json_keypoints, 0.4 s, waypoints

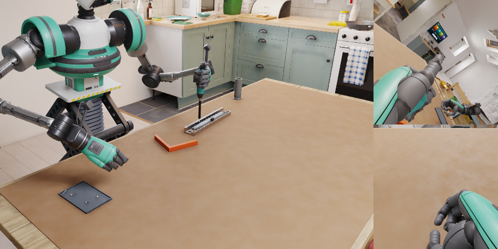R 505 -229 82, -19 65 -73, 98 15 -12, 1, tips 17 35 106, 18 59 108, 6 43 74, -10 40 66, -21 39 60. L 418 220 256, -17 -98 4, -99 17 -1, 0, tips 65 -96 79, 22 -46 81, 5 -44 81, -12 -37 78, -29 -51 78. Base. Camera 1334 -843 658, -60 69 -41, 75 66 1
{"right": {"points": [526.9, -307.2, 169.7, 494.4, -230.3, 82.8, 514.9, -227.2, 80.4], "thumb": [17.3, 35.2, 106.2], "index": [18.2, 58.8, 108.1], "middle": [6.3, 43.5, 74.0], "ring": [-10.0, 40.0, 66.0], "little": [-21.3, 39.4, 59.6]}, "left": {"points": [438.7, 338.3, 251.8, 408.4, 221.8, 256.3, 428.1, 218.4, 256.5], "thumb": [64.7, -95.6, 79.3], "index": [21.5, -46.1, 81.3], "middle": [4.9, -43.8, 81.4], "ring": [-11.6, -37.1, 78.0], "little": [-29.3, -50.6, 77.5]}, "base": [0.0, 0.0, 0.000]}

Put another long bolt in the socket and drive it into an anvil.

{"right": {"points": [503.3, -350.6, 173.2, 474.0, -301.2, 67.4, 494.5, -299.2, 64.6], "thumb": [17.2, 35.3, 106.2], "index": [17.6, 59.3, 107.3], "middle": [6.2, 43.7, 73.6], "ring": [-10.0, 39.9, 66.0], "little": [-20.8, 39.5, 59.0]}, "left": {"points": [439.0, 337.9, 252.1, 408.2, 221.5, 255.7, 427.9, 218.0, 256.0], "thumb": [64.4, -95.5, 79.7], "index": [21.7, -46.8, 79.2], "middle": [4.9, -44.3, 78.5], "ring": [-11.7, -37.9, 74.5], "little": [-29.3, -50.4, 77.1]}}
